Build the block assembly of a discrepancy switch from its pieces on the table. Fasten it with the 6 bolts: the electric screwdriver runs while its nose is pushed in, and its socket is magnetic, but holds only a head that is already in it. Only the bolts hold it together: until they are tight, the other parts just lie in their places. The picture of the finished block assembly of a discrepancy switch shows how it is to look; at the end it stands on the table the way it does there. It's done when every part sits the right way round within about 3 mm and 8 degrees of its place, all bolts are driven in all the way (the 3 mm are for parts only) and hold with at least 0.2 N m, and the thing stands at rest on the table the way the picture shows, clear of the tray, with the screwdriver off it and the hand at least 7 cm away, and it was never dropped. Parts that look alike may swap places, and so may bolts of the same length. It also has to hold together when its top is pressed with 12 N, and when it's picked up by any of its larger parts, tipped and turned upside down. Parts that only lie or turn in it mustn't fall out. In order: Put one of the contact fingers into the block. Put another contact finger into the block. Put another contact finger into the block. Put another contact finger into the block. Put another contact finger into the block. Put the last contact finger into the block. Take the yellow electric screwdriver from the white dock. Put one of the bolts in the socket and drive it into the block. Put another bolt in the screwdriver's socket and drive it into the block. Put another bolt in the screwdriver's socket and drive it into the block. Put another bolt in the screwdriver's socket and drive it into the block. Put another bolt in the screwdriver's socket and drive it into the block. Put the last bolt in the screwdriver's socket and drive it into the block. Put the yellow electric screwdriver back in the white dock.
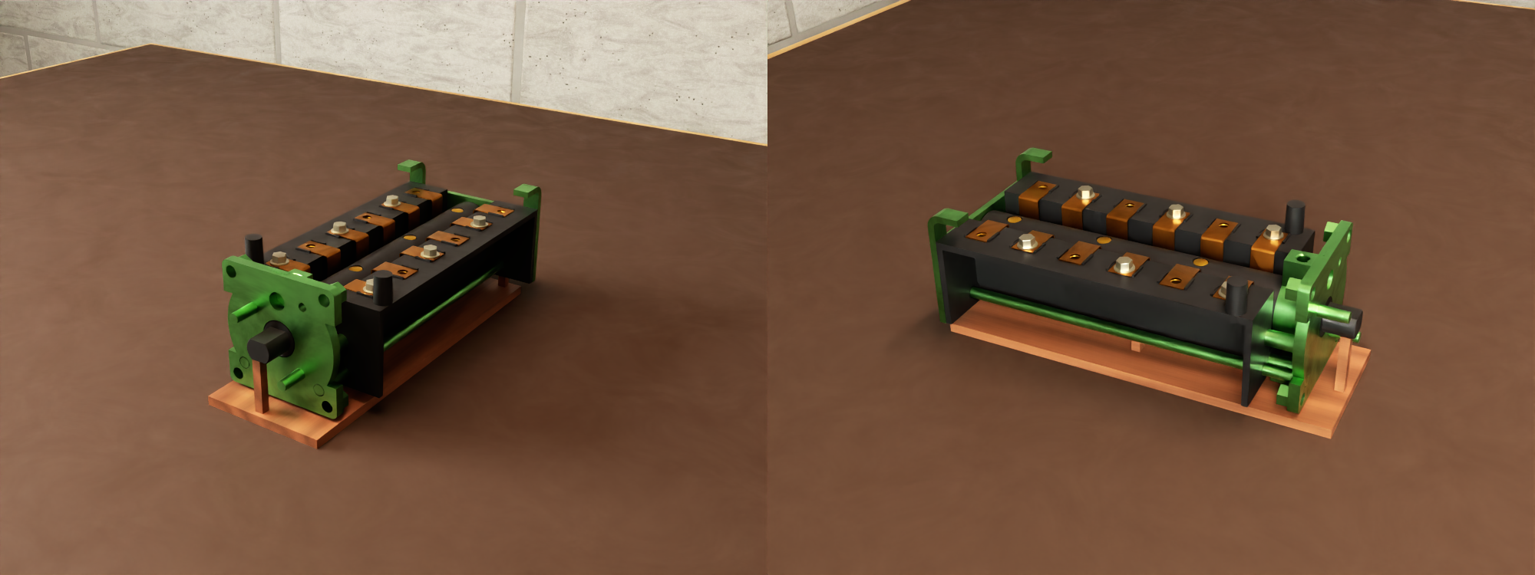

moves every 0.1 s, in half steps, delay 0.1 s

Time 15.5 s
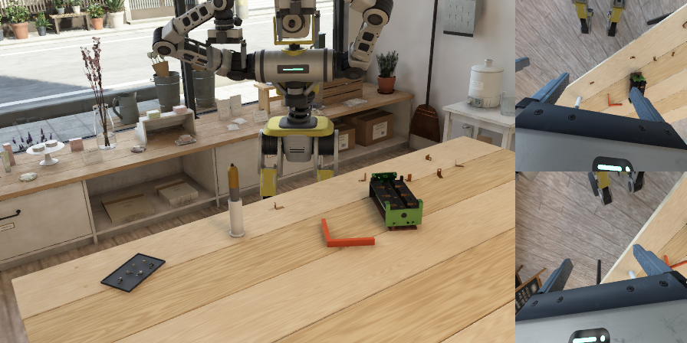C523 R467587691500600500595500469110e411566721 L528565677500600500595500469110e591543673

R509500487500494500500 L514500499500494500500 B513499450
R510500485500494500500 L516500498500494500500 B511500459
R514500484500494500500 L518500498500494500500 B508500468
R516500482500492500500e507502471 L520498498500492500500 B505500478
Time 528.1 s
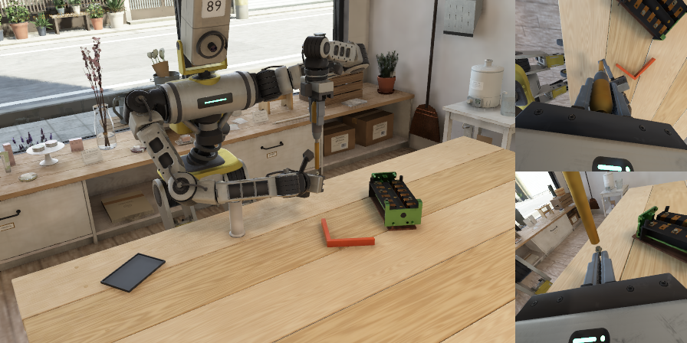C523 R537659609546531583588500452004e441647575 L537614609500600500539500408030e574580668

hold
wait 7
R502496500495500492500
R502490500490500481500
R502488500488500479500
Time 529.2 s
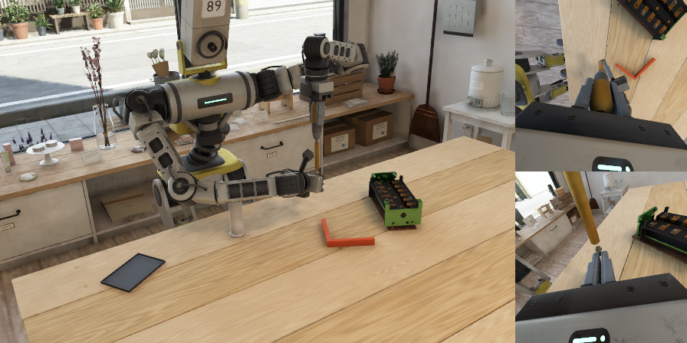C523 R538659609546532583588498452004e441647574 L537614609500600500539500408030e574580668

R500488498490500483500
R500490498495500488500
R500492498 L500498500500502500500
R502494500 L500498500500516500500
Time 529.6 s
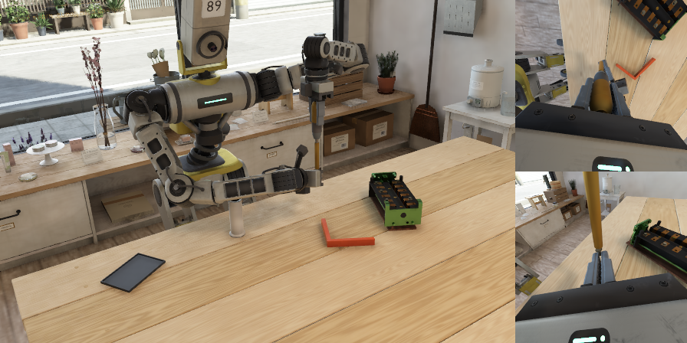C523 R538656609550531581586483452004e439648574 L537614609500600500539500408030e574580668

R504496498 L500498500500536500500
L500498500500566500500
R502498498 L498498500500594500500
L498498502502606500500
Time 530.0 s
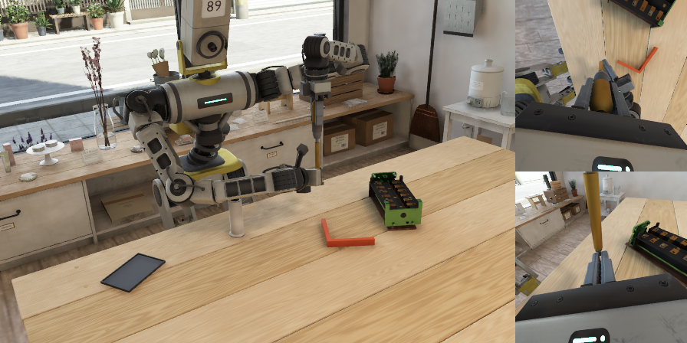C523 R538656608550531581586483453004e440648574 L537614609500600499512499401030e574580667

L500498502502610502500e502510498
L500500502502596502500
R500498498500500504500 L498500502502574502500
R496498500505500510500 L498500500
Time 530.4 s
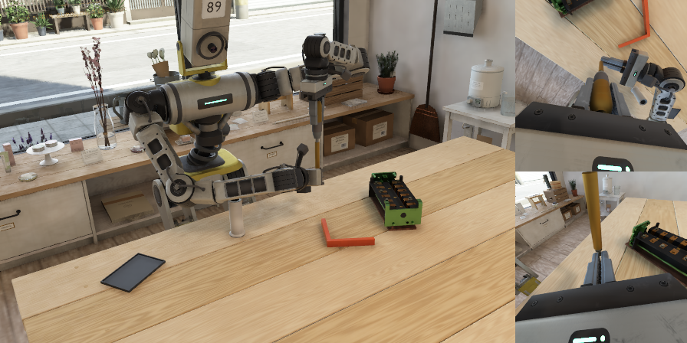C523 R538656608550531581586483453004e440648574 L537614609500600500446500416030e574583666

R494498501510500515500 L498502502502498502500
R494498503510500519500 L500502502502486502500
R496496502510500517500 L500500502502490500500
R498496502507500509500 L500500500502464500500
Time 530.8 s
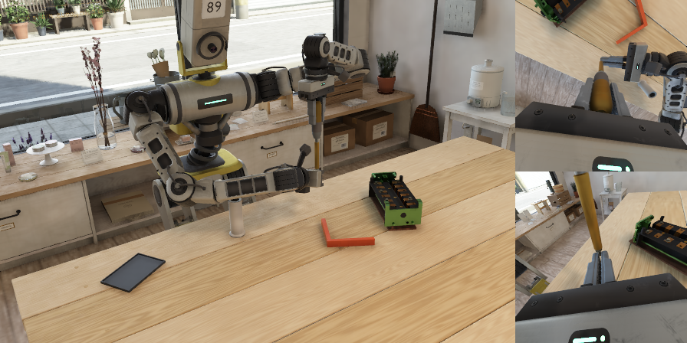C523 R537656609547532582588494452004e441647573 L537614609500600499431499427030e575583666

R498496500 L498500500500424500500
L498500500500402500500
L498500500500398500500e497484506
R500502500 L500498498502398500500
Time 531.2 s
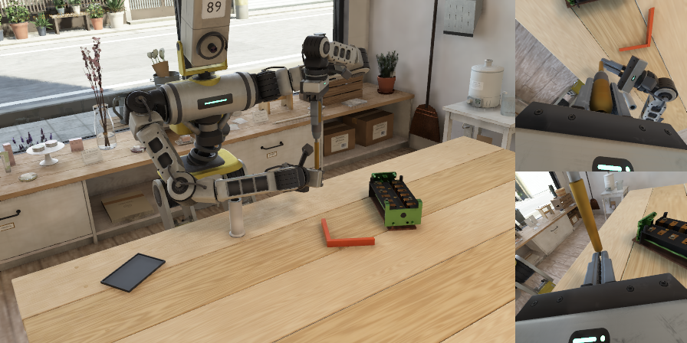C523 R537655609546532583588500452004e441646573 L537614609500600499472499404030e574582666

R500502500 L502498498502402500500
L502498500502434500500
L500498500500472500500
hold
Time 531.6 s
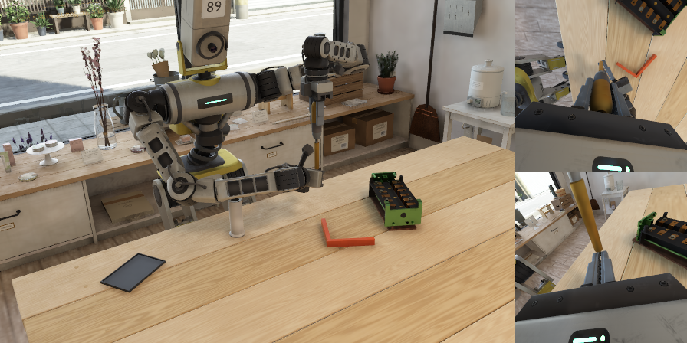C523 R537655609546531583588500452003e441646573 L537614609500600500534500406030e574580667

hold
hold
hold
hold
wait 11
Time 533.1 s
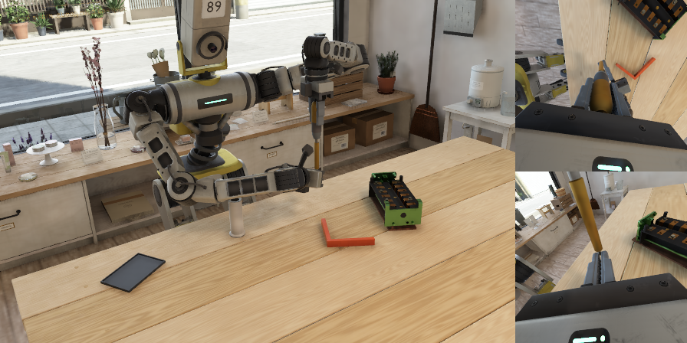C523 R537655609546532583588500452003e441646573 L537614609500600500539500408030e574580667

hold
hold
hold
hold
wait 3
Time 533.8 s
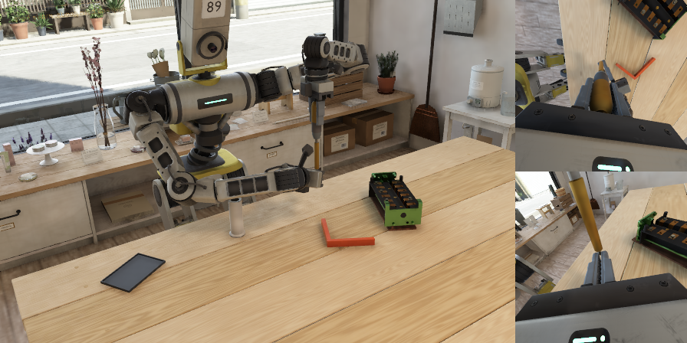C523 R537655609546532583588500452003e441646573 L537614609500600500539500408030e574580667

hold
hold
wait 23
R500502500500500502514
R500502500500500502509
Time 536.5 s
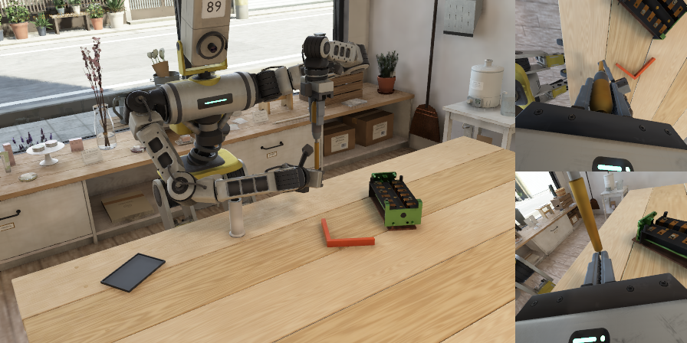C523 R537655609546532583588500452003e441646573 L537614609500600500539500408030e574580667

hold
L500498500
hold
R493502489
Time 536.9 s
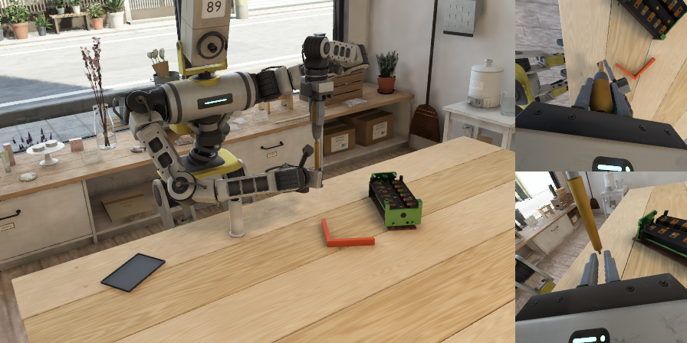C523 R537656609545532583588500452012e441646573 L537614609500600500539500408030e574580667

R485504471
R469502453494500503505
R454496443485500508503
R437490438475500513500 L516500498
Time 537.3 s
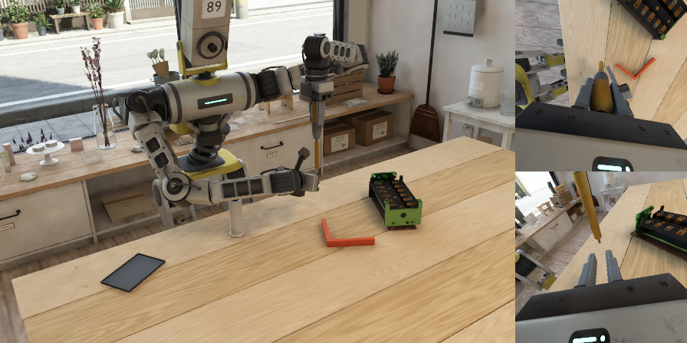C523 R532656601545535582588500452017e438646570 L537614609500600500539500408030e574580667

R423488438469500515500 L538502498
R415488439468500518500 L564502495
R413490441468500520503 L586502491
R411490441468500518500 L595502490
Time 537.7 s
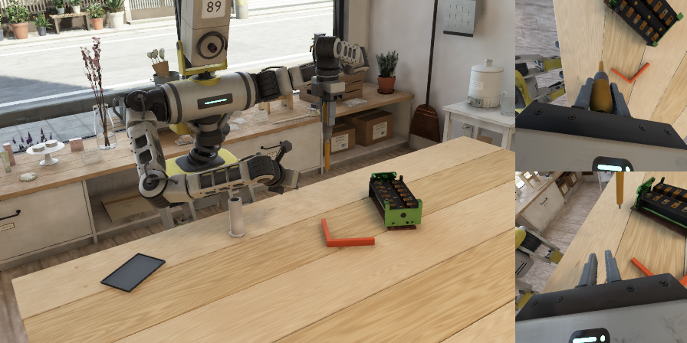C523 R515653588540558571587500451015e425639559 L547614608500600500539500408030e575582670

R409490441470498517500 L598498492
R407488444470498517500 L600492491e501502510
R405492444470500517500 L603492489
R405494444470500517500 L605492487
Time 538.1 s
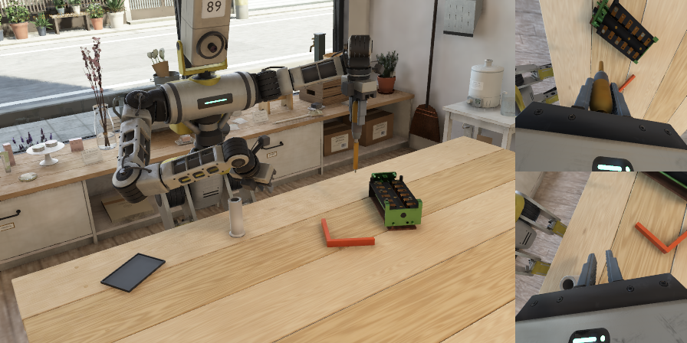C523 R495651576531577555587499451018e411630552 L569614605499600500539500408030e575584673

R407492442472498517504 L603494487
R407492442472498517500 L601502489
R405494444472500517500 L599516489
R406494448474500517500 L582536491
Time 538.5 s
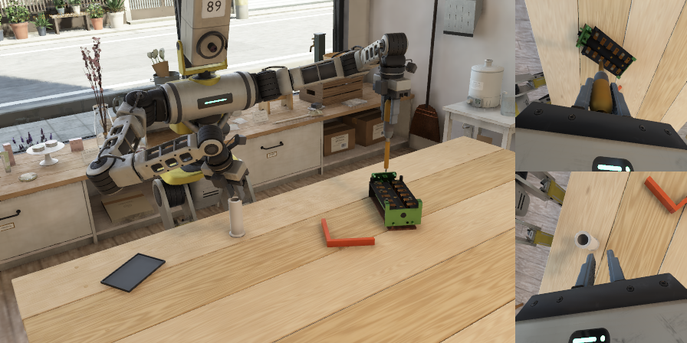C523 R475649563521591536587499452022e397622549 L591614603499600500540501408030e575584669

R406494450473498515500 L558552494
R406494448475498515500 L532550497
R404494446477500514500 L512540499
R404494446477500512500 L502524500
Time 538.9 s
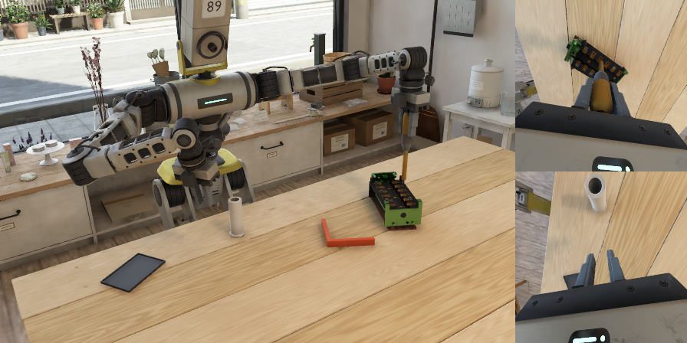C523 R454648552510598518588500452022e382616551 L602625602500600500540500408030e576588666

R406492448479500512500
R412494451483500510500
R422498452487500507500
R439502460490500505500
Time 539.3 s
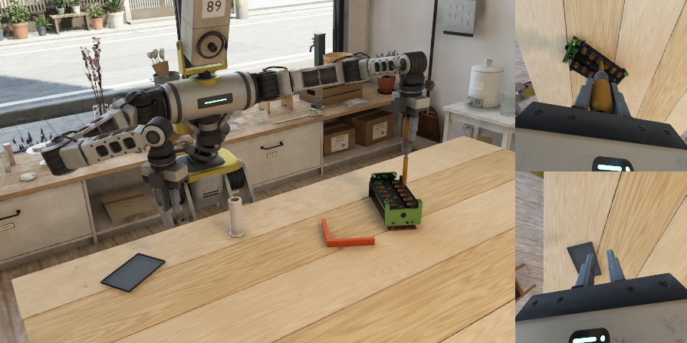C523 R434647541502600504588500452022e367611557 L602627602500600500539500408030e576589667

R459502474494500505500
R476500486496500502500
hold
hold
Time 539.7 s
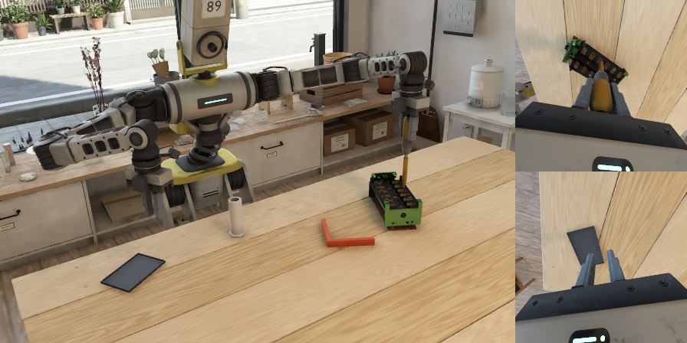C523 R426647535500600500588500452022e361609561 L602627602500600500539500408030e576589667

hold
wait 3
L500502500
L502508504
L505514506
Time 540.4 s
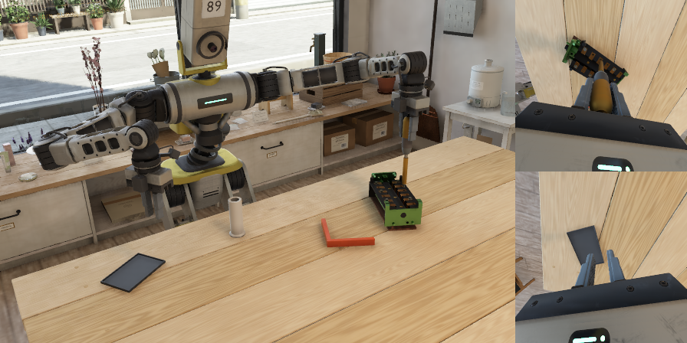C523 R427647536500600500588500452022e361609561 L602627602500600500539500408030e576589667

L503514506
L498510504
L498508502
L500506500
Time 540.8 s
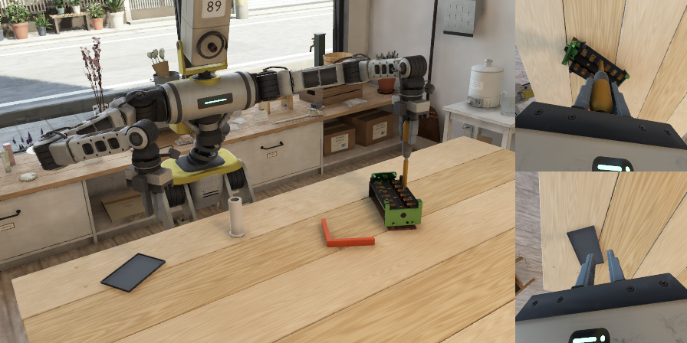C523 R427647536500600500588500452022e361609561 L603630603500600500539500408030e576590668

hold
hold
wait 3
L500502500
L500508500
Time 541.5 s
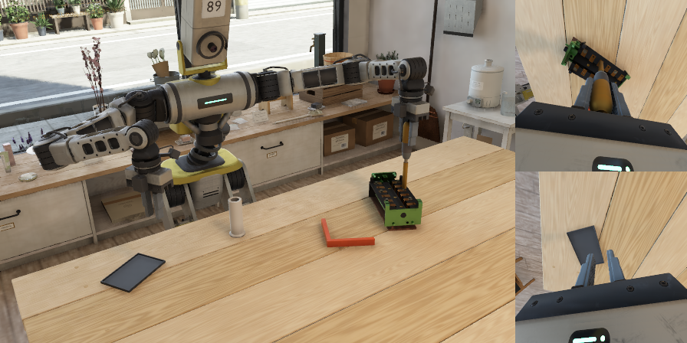C523 R427647536500600500588500452022e361609561 L603631603500600500539500408030e576591669

L498512502
L500516502
L500516502
L500512504
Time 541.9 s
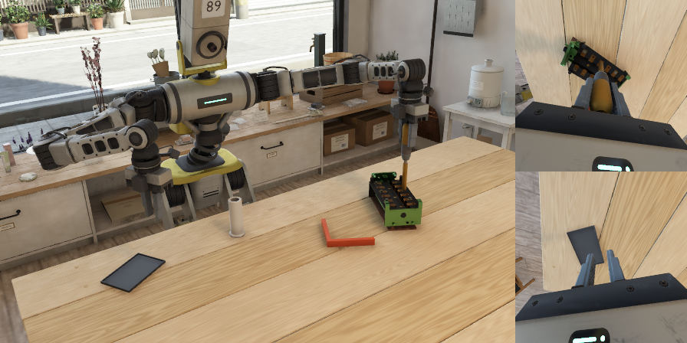C523 R426647536500600500588500452022e361609561 L603632603500600500539500408030e576591669

hold
hold
L502510502
L502510504
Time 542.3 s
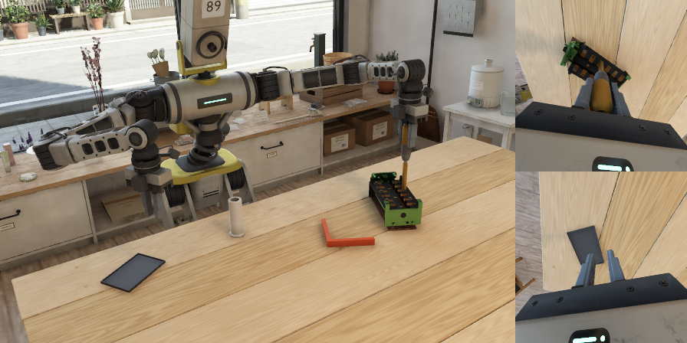C523 R426647536500600500588500452022e361609561 L603633604500600499539499408030e576591670

hold
L500510504
L498510502
hold
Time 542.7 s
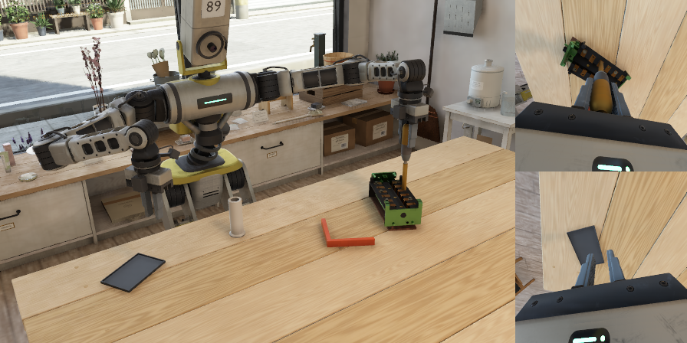C523 R426647536500600500588500452022e361609561 L603633604500600499539499408030e576591670

L500510502
hold
L500512502
hold
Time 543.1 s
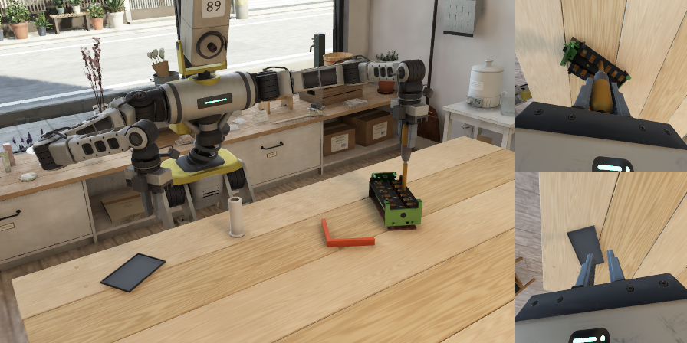C523 R426647536500600500588500452022e361609561 L603633604500600499540499408030e576591670

hold
hold
hold
hold
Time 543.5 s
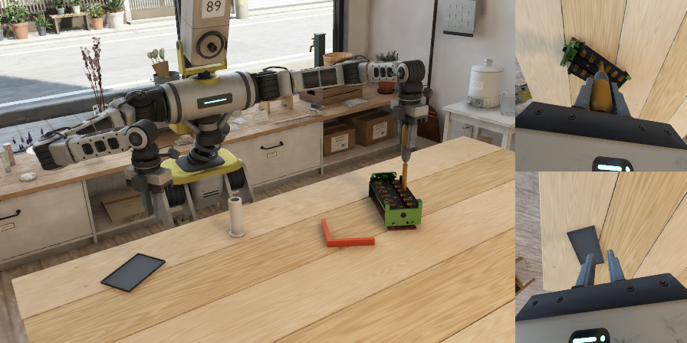C523 R426647536500600500588500452022e361609561 L603633604500600499540499408030e576592670

Le503536494
hold
L502512504
hold
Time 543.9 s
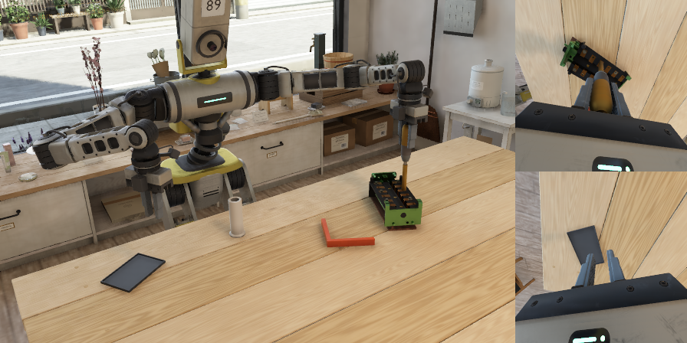C523 R426647536500600500588500452022e361609561 L603633604501600499539499408030e577596669

L500510502
hold
L500512502
hold
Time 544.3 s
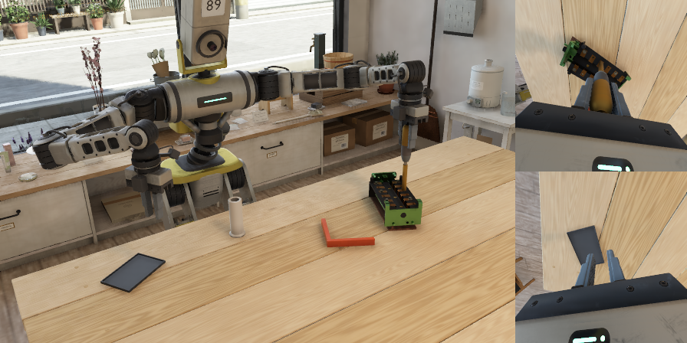C523 R426647536500600500588500452022e361609561 L603633604500600499540499409030e577596669

hold
hold
L500508502
hold
hold
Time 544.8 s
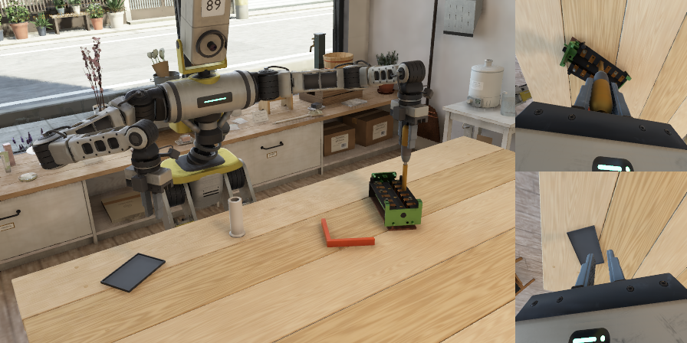C523 R426647536500600500588500452022e361609561 L603633604500600499540499408030e577596669

L500510502
hold
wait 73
L500504502
L502496500
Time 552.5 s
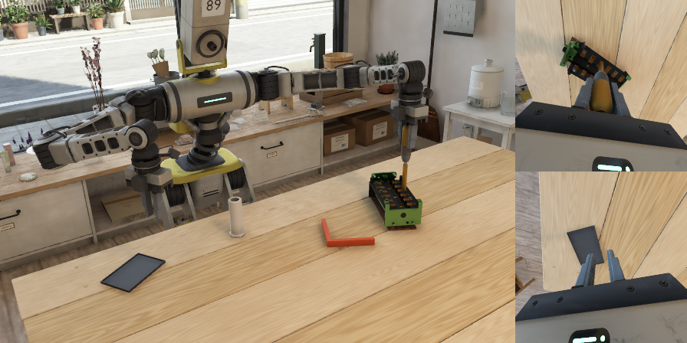C523 R426647536500600500588500452022e361609561 L603633604500600499540499408030e577596669

L502492500
L500486500
L500474502
L500468502
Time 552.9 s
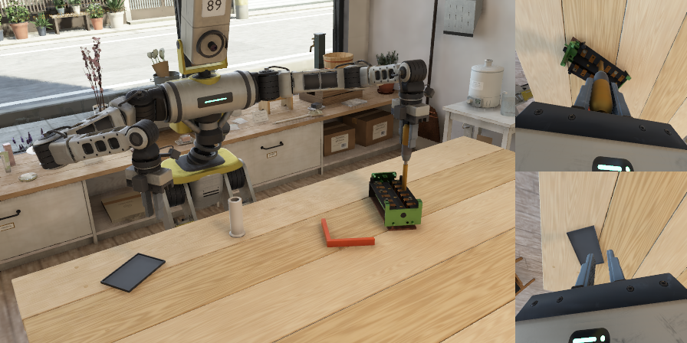C523 R427647536500600500588500452022e361609561 L603632603500600500539500408030e577595668

L500462498
L494454497
L479444494500506500500
L461440492500510500500e495466494
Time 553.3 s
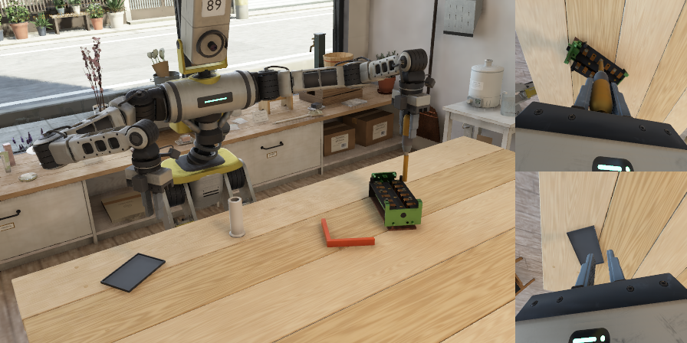C523 R427647536500600500588500452022e361609561 L603625603500600500540500408030e576592666

L436448487500512500500e494458505
L416460485500514500500e493456509
L406472482500514500500e492460505
L403478480500514500500
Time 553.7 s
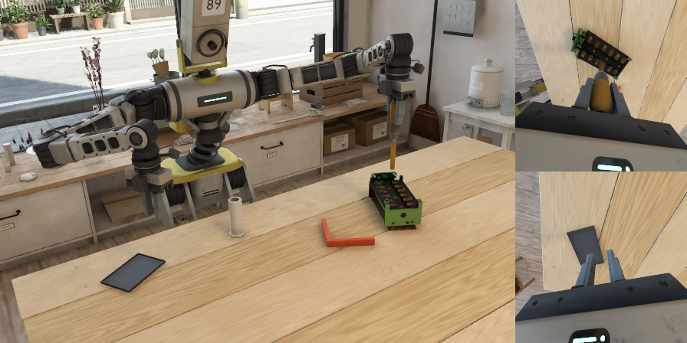C523 R427647536500600500588500452022e361609561 L592614601500600500533500405030e575584666

R500500500 L401484480500514502500e491470493
L402488482500512502500
L400486483500512502500
L400484483500512500500
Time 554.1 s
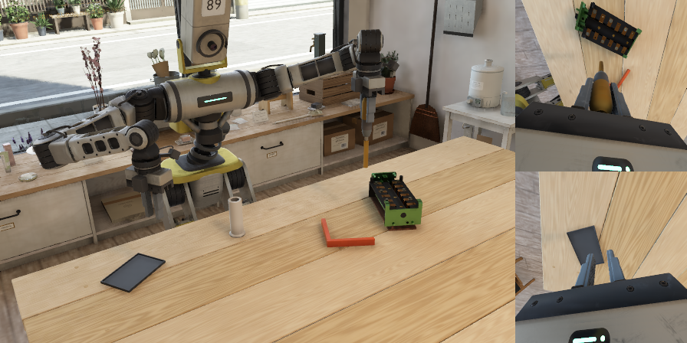C523 R427647536500600500588500452022e361609561 L569609597500600500522500402030e573578665

L401488480500512500500e484476467
L401492480500514502500
L401496478500512502500
L401498478500512500500
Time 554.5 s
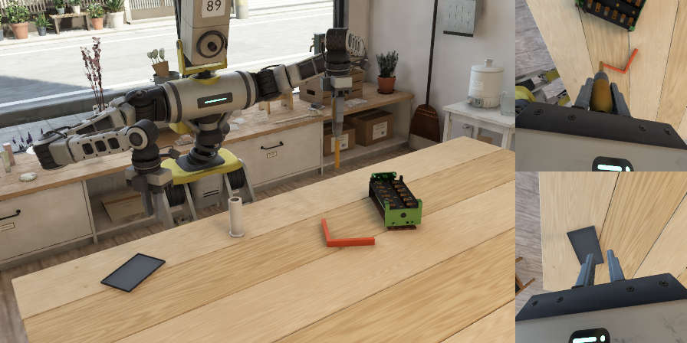C523 R426647536500600500588500452022e361609561 L547607593500600500512500401030e570574658

L401502478500512500500
L402502482500512502500
L404502482498512502500
L406502482498514500500
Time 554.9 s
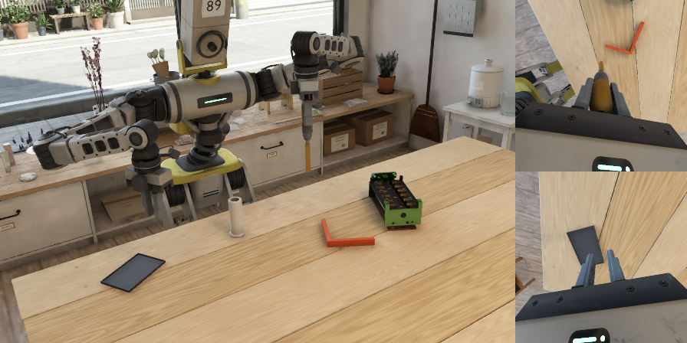C523 R427647536500600500588500452022e361609561 L525607589500600500503500400030e565570646

L405502480500514500500e456476444
L403502478500512500500
L403504478500512502500
L403510480500514502500
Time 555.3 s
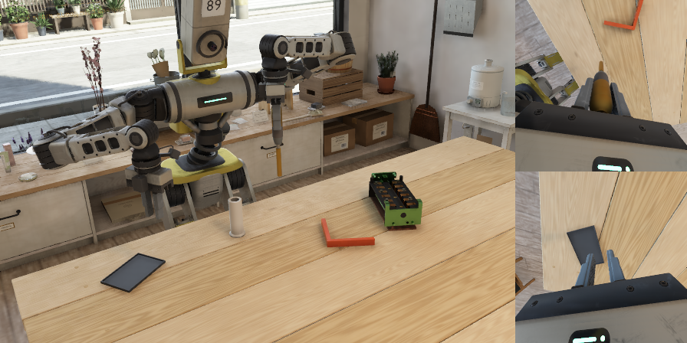C523 R427647536500600500588500452022e361609561 L505608584501600500493500400030e555565634

L403518480500514500500
L405526480498514500500
L420532482498512500500
L436534485500510500500
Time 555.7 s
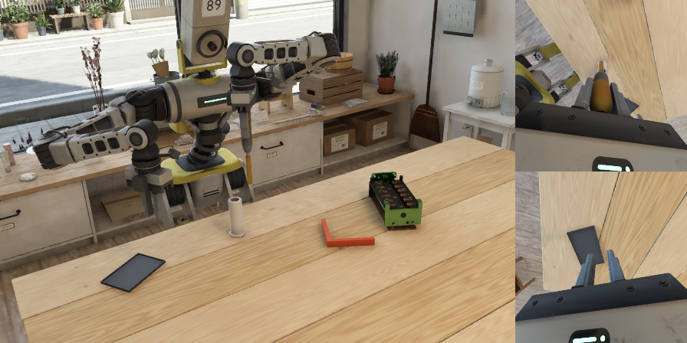C523 R426647536500600500588500452022e361609561 L483612580500600500483500401030e542564622

L461530490500508502500
L481526496500506502500
L496514498
hold
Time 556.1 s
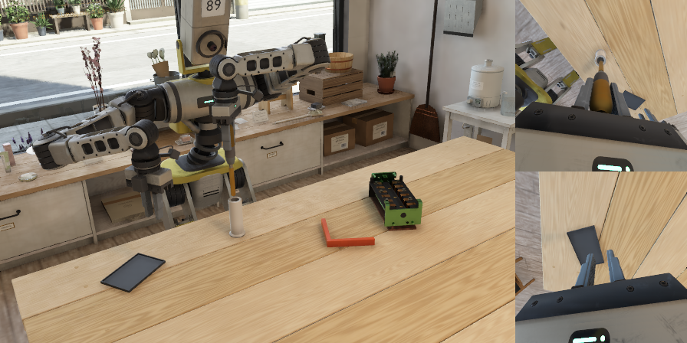C523 R426647536500600500588500452022e361609561 L474619578500600500477500403030e535566616

hold
hold
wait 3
L500506502
L502522504
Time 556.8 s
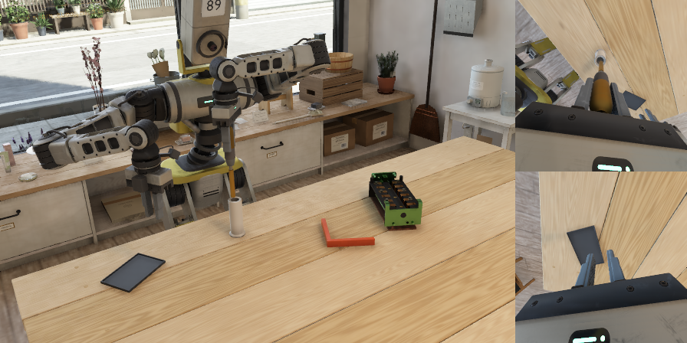C523 R426647536500600500588500452022e361609561 L474620578500600500476500403030e535567615

L504538504
L504548502
L504552498
L502552498
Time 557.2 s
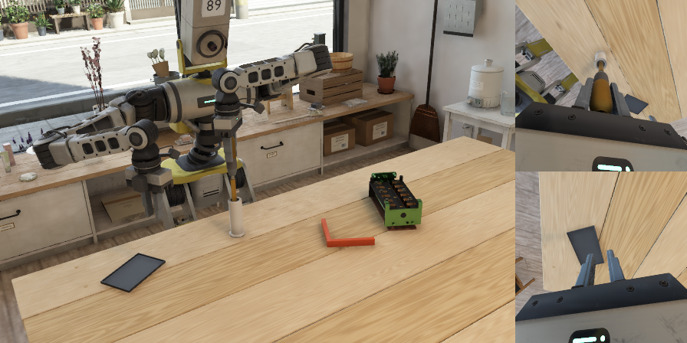C523 R427647536500600500588500452022e361609561 L474629578500600500476500403030e537570615

L500550498
L500550502
L500546502
L498538502
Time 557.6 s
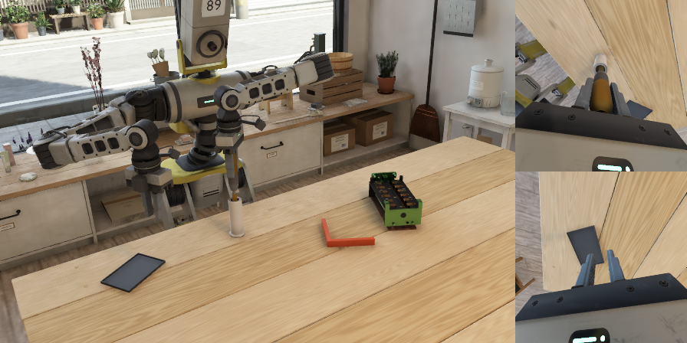C523 R426647536500600500588500452022e361609561 L475640578500600500476500403030e537575613

L498530500
L498524500
L500518500
L498514500
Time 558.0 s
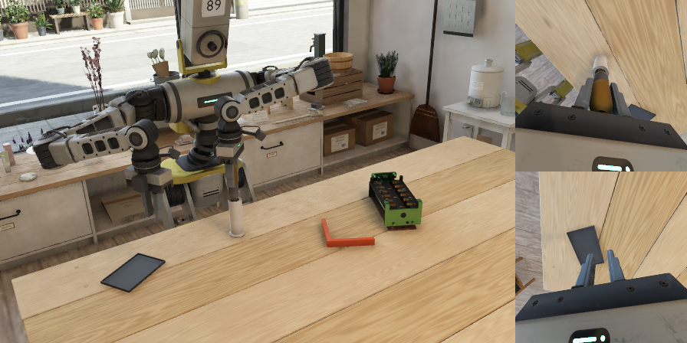C523 R426647536500600500588500452022e361609561 L474647578500600500477500403030e537578611

L498512500
hold
hold
hold
